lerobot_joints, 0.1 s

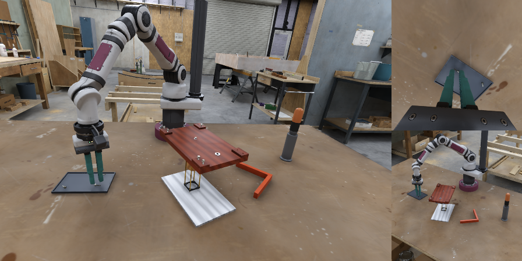R joints 32 48 91 -13 48 109, 379 -239 31, -1 0 -100, 45 -90 0, 11. Camera 910 -54 407, -91 16 -38, 15 99 7
{"j1.pos": 32.1, "j2.pos": 48.5, "j3.pos": 90.8, "j4.pos": -13.0, "j5.pos": 47.7, "j6.pos": 109.4, "grip.pos": 14}

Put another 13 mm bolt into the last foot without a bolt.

{"j1.pos": 32.0, "j2.pos": 48.5, "j3.pos": 90.4, "j4.pos": -13.9, "j5.pos": 48.4, "j6.pos": 94.9, "grip.pos": 9}
